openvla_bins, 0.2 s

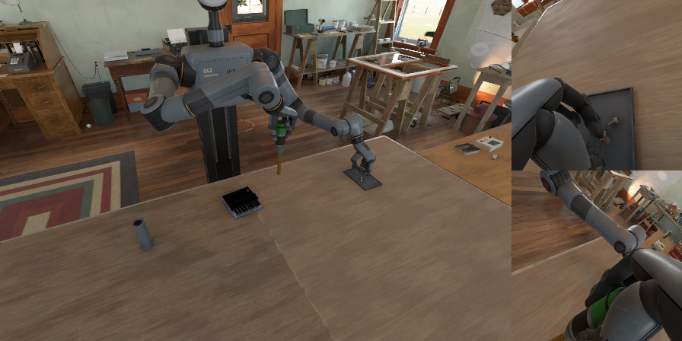R 87 -124 866, 2 79 62, 71 -44 55, 26, tips 17 18 124, 25 59 125, 6 62 124, -14 43 56. L 467 6 1128, -11 82 56, -78 -42 47, 0, tips 17 -39 107, 24 -52 109, 6 -44 68, -13 -42 61. Base. Camera 722, -2 -80 -60

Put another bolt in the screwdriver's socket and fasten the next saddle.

128 128 128 128 128 128 30 128 128 128 128 128 128 128 128 128 128 128 128 104 130 120 118 111 147 0 128 128 128 128 128 128 128 128 128 128 128 128 128 128 128
